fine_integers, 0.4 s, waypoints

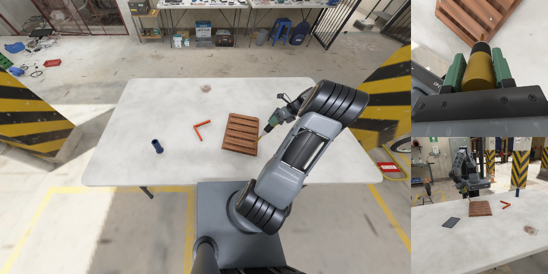R 478 -222 197, 3 46 -89, 43 -81 -40, 38. Base. Camera 11 163 774, 55 -2 -84, -3 -100 0
47826,-22189,19680,-26104,-5826,-1854,3772,0,0,0

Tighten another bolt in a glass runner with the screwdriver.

47075,-22479,20400,-26123,-5794,-1812,2778,1,0,2
